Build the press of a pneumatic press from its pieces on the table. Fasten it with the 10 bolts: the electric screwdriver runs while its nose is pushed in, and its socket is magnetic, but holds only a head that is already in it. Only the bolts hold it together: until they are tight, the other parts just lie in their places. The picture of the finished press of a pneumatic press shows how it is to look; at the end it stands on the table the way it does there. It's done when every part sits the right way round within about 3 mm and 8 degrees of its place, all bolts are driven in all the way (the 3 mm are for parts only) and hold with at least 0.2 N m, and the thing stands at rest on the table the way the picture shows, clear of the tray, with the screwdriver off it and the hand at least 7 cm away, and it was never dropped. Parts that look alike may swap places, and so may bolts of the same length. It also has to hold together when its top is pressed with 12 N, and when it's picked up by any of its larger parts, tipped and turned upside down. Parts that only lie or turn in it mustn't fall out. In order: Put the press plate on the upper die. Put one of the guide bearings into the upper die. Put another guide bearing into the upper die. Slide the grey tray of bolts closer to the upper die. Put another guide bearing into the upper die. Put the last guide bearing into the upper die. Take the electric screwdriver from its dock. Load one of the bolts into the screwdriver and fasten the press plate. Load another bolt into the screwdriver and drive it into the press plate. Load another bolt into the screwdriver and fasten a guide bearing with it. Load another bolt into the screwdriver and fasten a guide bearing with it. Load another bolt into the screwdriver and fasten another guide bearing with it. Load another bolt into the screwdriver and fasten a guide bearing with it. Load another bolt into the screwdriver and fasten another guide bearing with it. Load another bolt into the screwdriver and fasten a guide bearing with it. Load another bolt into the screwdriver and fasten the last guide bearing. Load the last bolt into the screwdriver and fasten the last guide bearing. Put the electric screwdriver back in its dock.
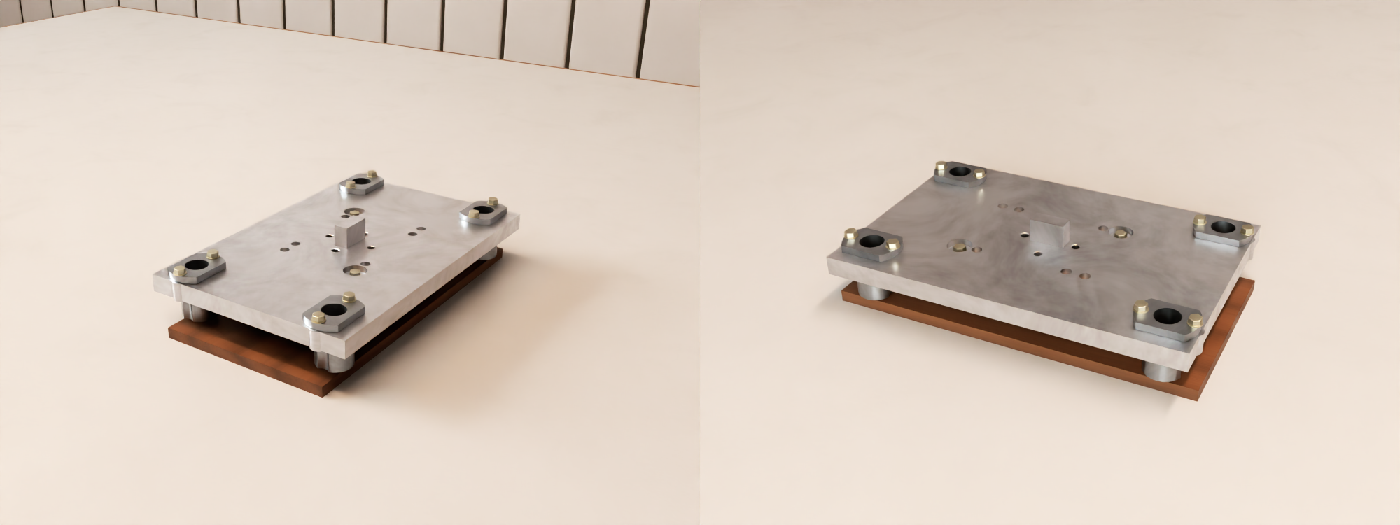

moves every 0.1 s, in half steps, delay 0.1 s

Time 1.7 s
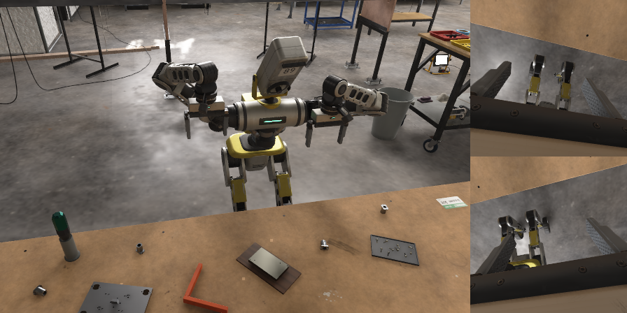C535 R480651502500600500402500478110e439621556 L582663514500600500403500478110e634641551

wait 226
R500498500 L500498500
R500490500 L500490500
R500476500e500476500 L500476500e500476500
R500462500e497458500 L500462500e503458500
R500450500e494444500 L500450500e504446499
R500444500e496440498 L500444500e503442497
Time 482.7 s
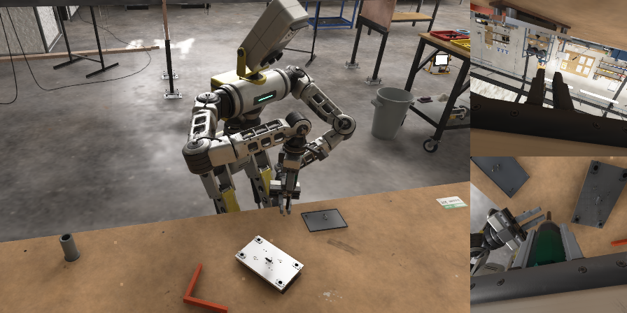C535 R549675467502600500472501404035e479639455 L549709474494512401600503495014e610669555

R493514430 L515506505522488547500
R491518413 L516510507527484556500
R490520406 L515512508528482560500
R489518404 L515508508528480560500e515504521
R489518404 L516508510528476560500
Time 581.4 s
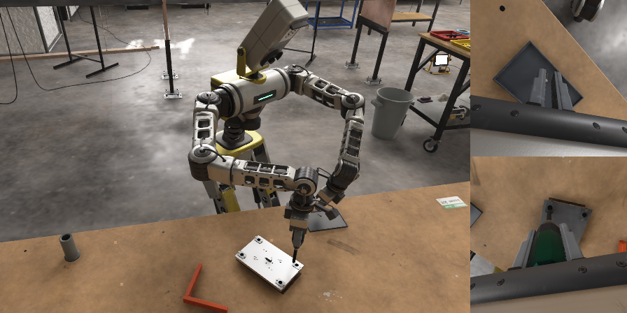C535 R552696431503600499472500404035e482645455 L583722495478595522570500572011e612643548

hold
hold
R500508500
hold
hold
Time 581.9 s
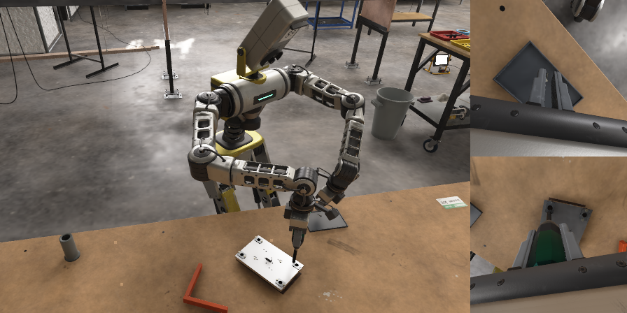C535 R552696431503600499471500404035e482645455 L583722495478595522570500572011e612643548

hold
hold
R500508500
hold
hold
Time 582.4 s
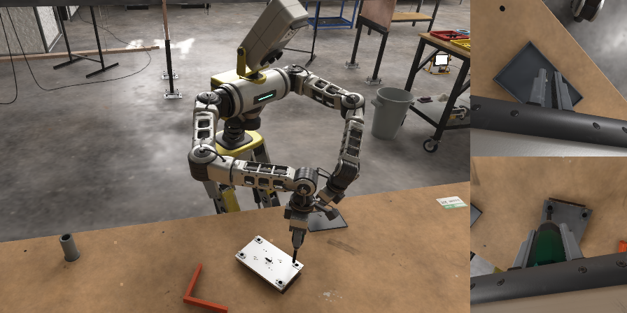C535 R552697431503600499471500404035e482645455 L583722495478595522570500572011e612643548

R498508501
hold
hold
R500508500
hold
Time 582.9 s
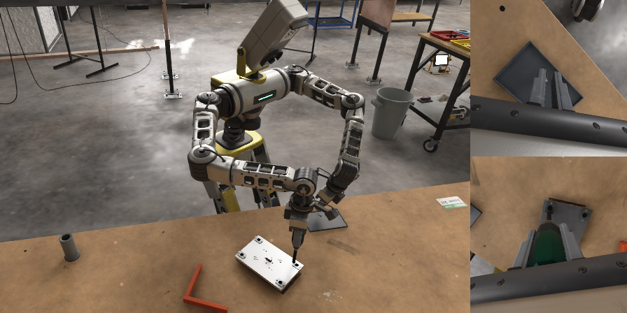C535 R552697431503600499471500404035e482645455 L583722495478595522570500572011e612643548

hold
hold
R498508501
hold
hold
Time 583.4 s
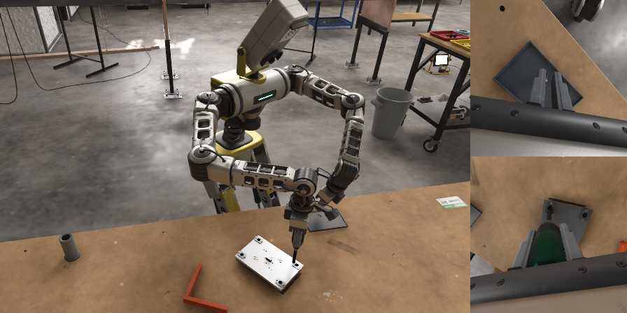C535 R552697431503600499471500404035e482646455 L583722495478595522570500572011e612643548

R500508500
hold
hold
R498508501
hold
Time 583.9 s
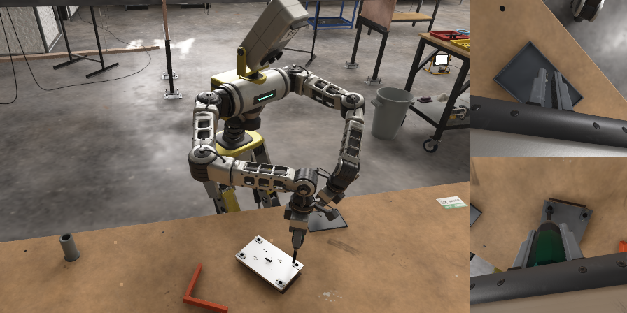C535 R552697431503600499471500404035e482646455 L583722495478595522570500572011e612643548

hold
R500508500
hold
hold
R498508501
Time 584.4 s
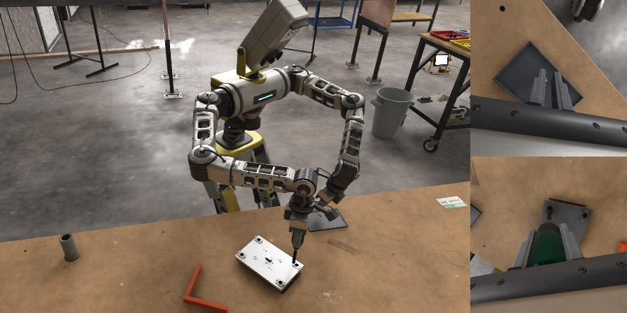C535 R552697431503600499472500404035e482646455 L583722495478595522570500572011e612643548

hold
hold
R500508500
hold
hold
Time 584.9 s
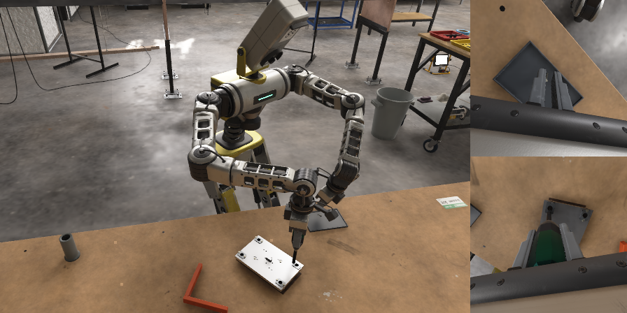C535 R552697431503600499472500404035e482646455 L583722495478595522570500572011e612643548

hold
hold
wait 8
L500502500
R498498501 L500514500
R498486501 L500528500500502500500
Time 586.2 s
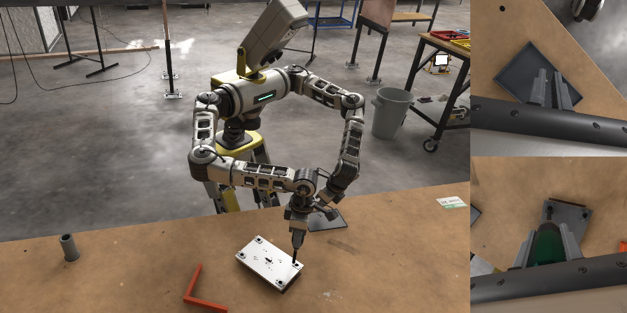C535 R552697431503600499472500404035e482646455 L583723495478595522570500572011e612644548

R498478501 L502530499500504500500
R500468500 L500526500
R500470500 L500520500
R500482500 L500516500
R500490500 L500508500
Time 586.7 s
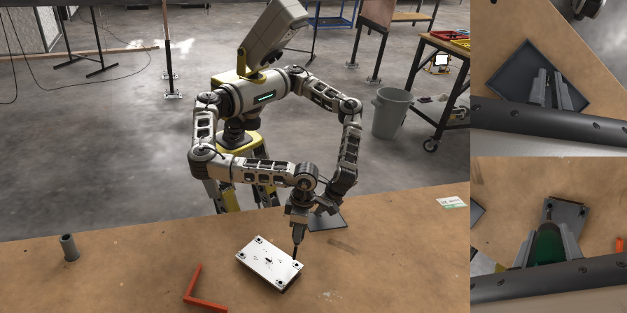C535 R552692431503600499471500404035e482644455 L583729495478595522571500571011e610648547

hold
R501496502
L501500502500500500496
hold
L500500500
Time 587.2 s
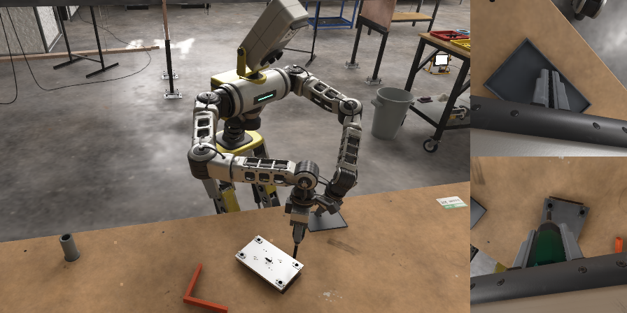C535 R552691432503600499471500404035e482643455 L583730495478595522571500571004e610648547

hold
hold
hold
L502500499496500495500
L503502497487500485500e510474505
L506502498479500478500
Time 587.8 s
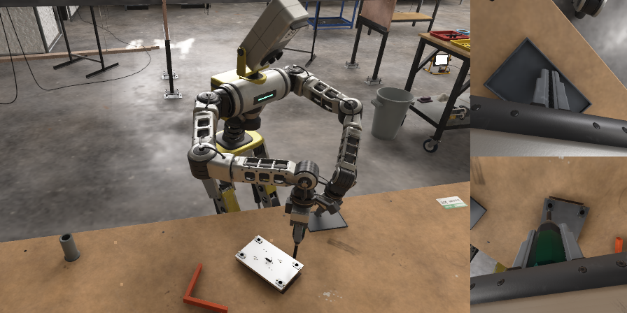C535 R552691432503600499471500404035e482644455 L583730494483597518571500571004e611646547

L505502496478500477500
L503504495482500482500
L502506499
L501506502
L501506502
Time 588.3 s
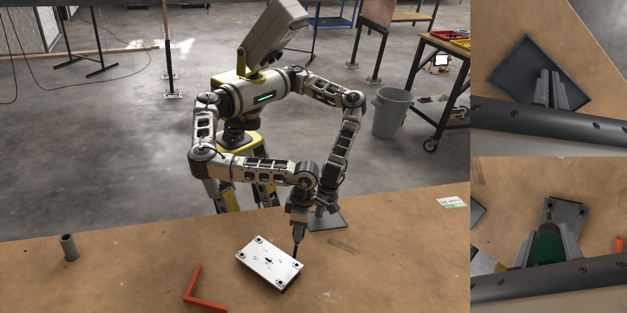C535 R552691432503600499471500404035e482644455 L584730494495600505571500571004e613641549

L501506502500500500495
hold
hold
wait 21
L500494500500500500500
L499478498497502500500
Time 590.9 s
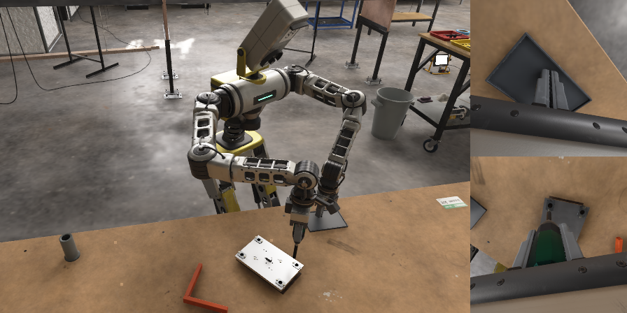C535 R552691432503600499471500404035e482644455 L584730494495600505571500571002e613641549

L491468492487506500500e509470508
L481470487476512500500
L469478479459522495500
L458484470445530494500
L451480468439530494500
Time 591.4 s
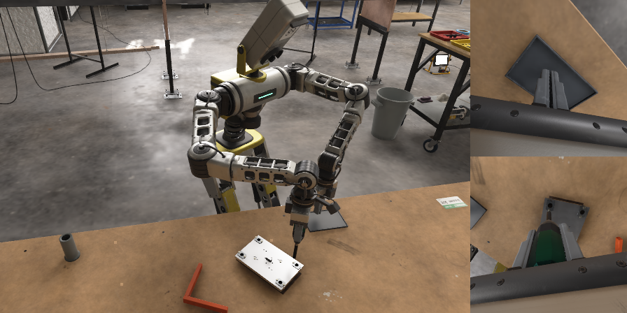C535 R552691432503600499471500404035e482643455 L579724490497598482579514559002e616633552

L451480471441530493500
L450482472443528488500e516542515
L450482472443526486500e522590526
Re500498500 L453478469440522483500e517614533
R500496500 L454472468436520478500
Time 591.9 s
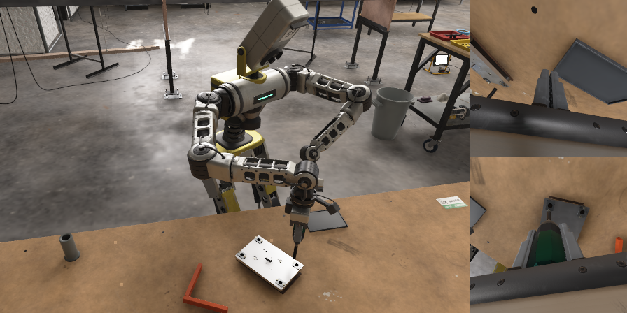C535 R552692432503600499471500404035e482644455 L566719483494576435593528524002e620647557

L454470468433518473500
L451476473436516471500
L456476477441512471500
L463478482451508476500
L471482488463506482500
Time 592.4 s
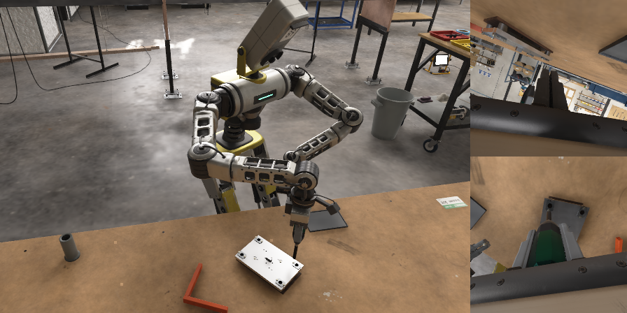C535 R552691431503600499471500404035e482643455 L553712476495532405599511499002e614667558

L479486491474504488500
L488490495481504490500
L489494496486502493500
L493496498490502495500
hold
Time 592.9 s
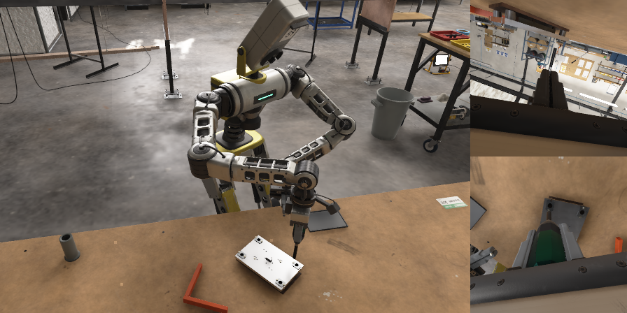C535 R552691431503600499471500404035e482643455 L549709474494513401600501494002e610672558

hold
L500500500
hold
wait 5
R500496506
R498488520
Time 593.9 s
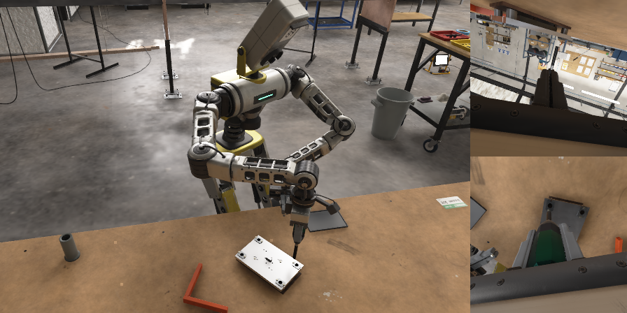C535 R552691432503600499471500404035e482643455 L548709474494512401600500493002e610672558

R497478539
R496468564
R492462580
R493460587
R494460589
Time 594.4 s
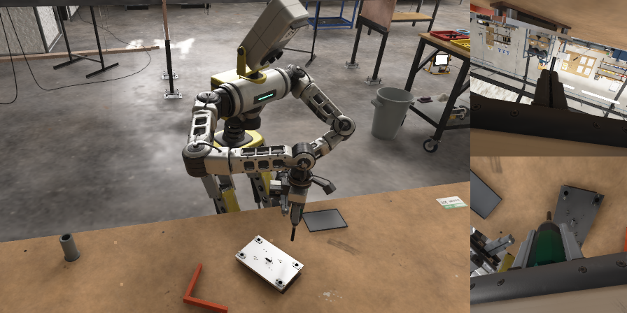C535 R551683449503600499472500404035e478641455 L548709474493512401600500493002e610672558

R493458590
R493460587
R492466580e507482499
R493474566
R496490545
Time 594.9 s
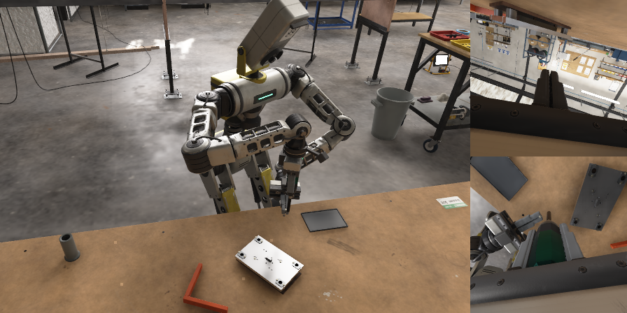C535 R549674470503600499471500404035e479637455 L549709474494512401600500493002e610672558

R500504524
R500512513
R500514506
R500512503
R500508500
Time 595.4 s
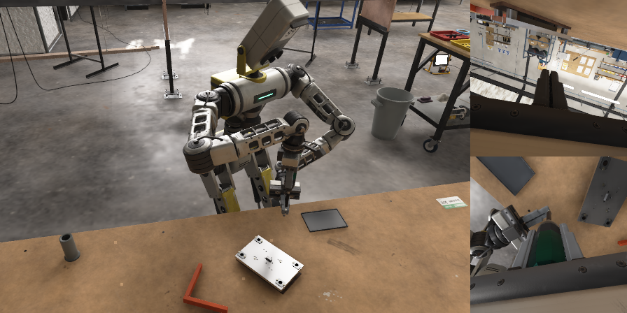C535 R549677474503600499471500404035e480638455 L548709474494512401600500493002e610672558

R502504499
L500498500
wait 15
R498498501
hold
R498498501
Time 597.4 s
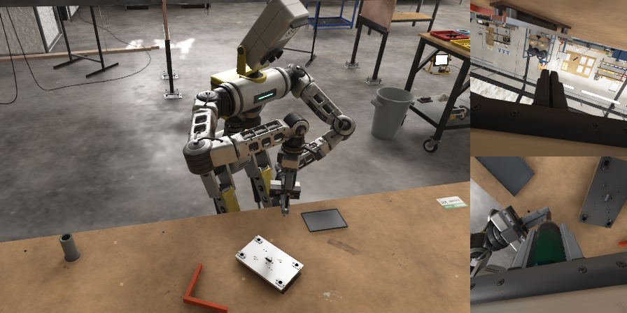C535 R549678474503600499471500404035e480639455 L548709474494512401600500493002e610672558

R498500501
R498502501
R500502500
R500504500
R500504500
R500506500
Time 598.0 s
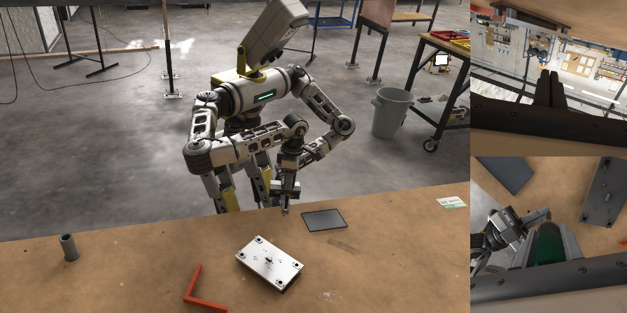C535 R549679474503600499471500404035e479640455 L548709474494512401600500493002e610672558

R500508500
R498510501
R498510501
R498510501
R500508500
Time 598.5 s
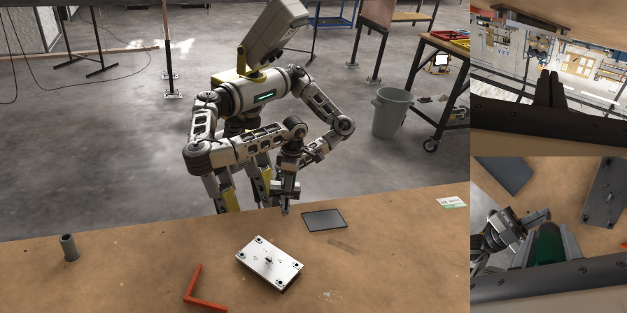C535 R549681474503600499472500404035e479640455 L549710474494513401600500493002e610672558

hold
hold
R498504501
R498498501
R498496501
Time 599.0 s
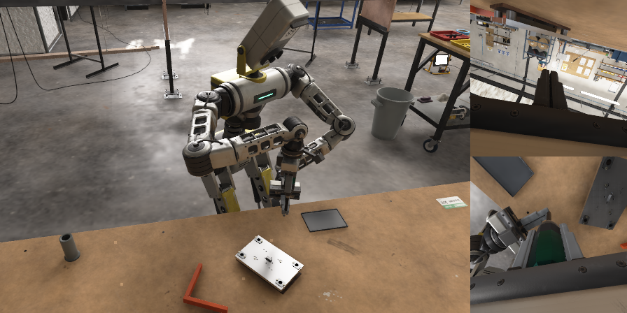C535 R549681474503600499472500404035e479640455 L549709474494513401600500493001e610671558

R500496503
hold
R501498502
hold
hold
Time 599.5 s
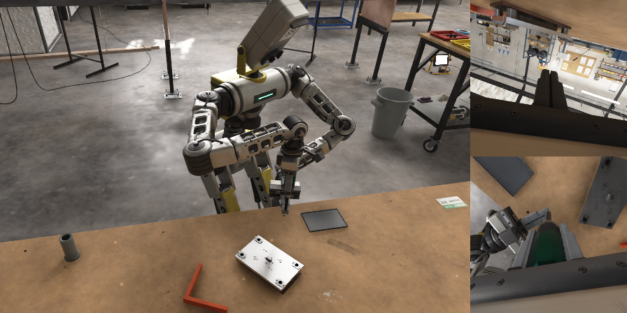C535 R549680474503600499471500404035e479640455 L548709474493512401600500493001e610671558

hold
hold
hold
hold
hold
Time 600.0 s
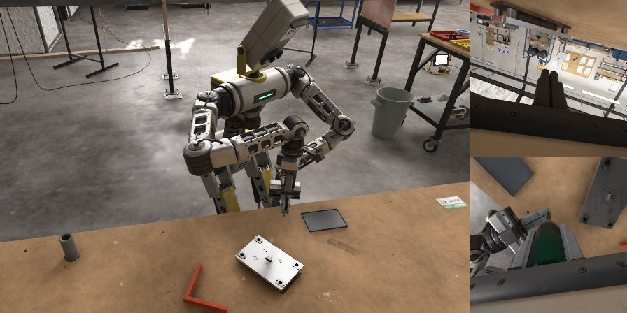C535 R549680474503600499471500404035e479640455 L548709474494512401600500493001e610671558

hold
hold
hold
hold
hold
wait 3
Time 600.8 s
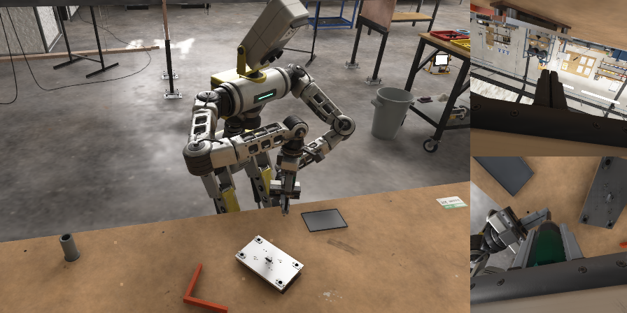C535 R549681474503600499471500404035e479640455 L548709474494512401600500493001e610672558

hold
L500502500500500500514
L500502500500500500513
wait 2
R499494496
R498482486
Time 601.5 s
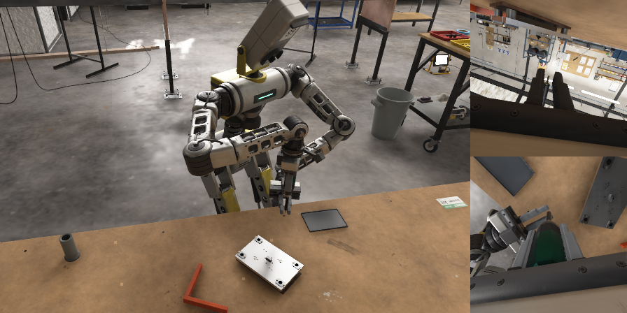C535 R549681474503600499472500404035e479640455 L549709474494512401600500493014e610672558

R497474479
R499472480
R499478483
R500482487
R498488491
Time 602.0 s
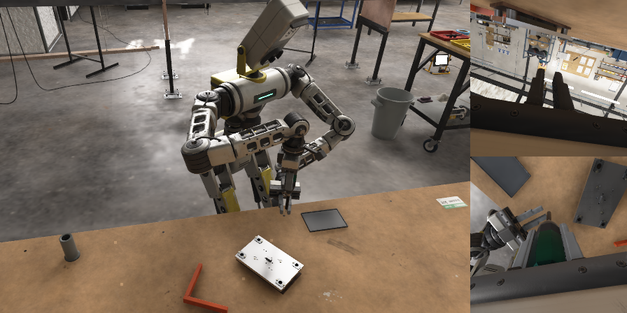C535 R548675470503600499472500404035e478638455 L548709474494512401600500493014e610672558

hold
R500496500
hold
hold
hold
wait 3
